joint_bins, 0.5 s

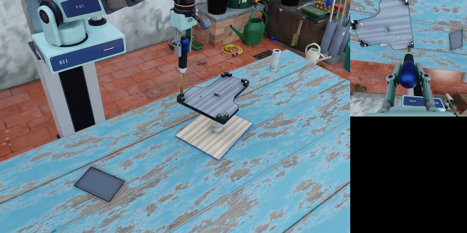R joints -23 110 85 85 1 -112 13, 589 229 386, -3 0 -100, 18 -98 0, 34. Torso joints 665. Base. Camera 1347 -303 878, -64 42 -65, 55 83 0

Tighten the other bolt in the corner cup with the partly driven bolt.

128 128 128 128 128 128 128 0 128 128 128 128
